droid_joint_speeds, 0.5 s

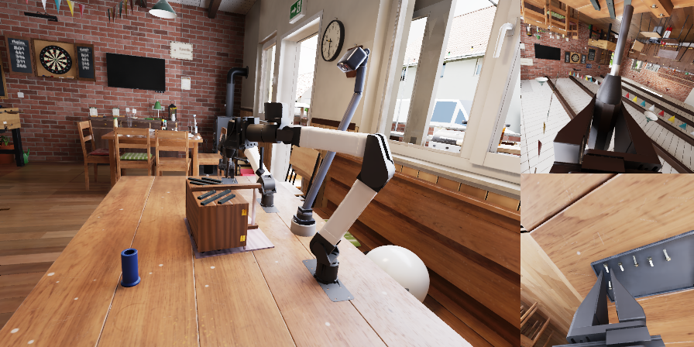R joints -74 51 54 70 93 -60, 150 -773 20, -2 -10 -99, 23 97 -10, 11. L joints 51 -25 114 5 93 1, 316 1 344, 67 -73 -8, 74 68 -1, 34. Camera 474 923 483, -28 -93 -24, -96 27 7

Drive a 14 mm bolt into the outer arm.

[0.00, 0.02, -0.01, 0.02, 0.00, 0.01, 0.93, 0.00, 0.00, 0.00, 0.00, 0.00, 0.00, 0.70]
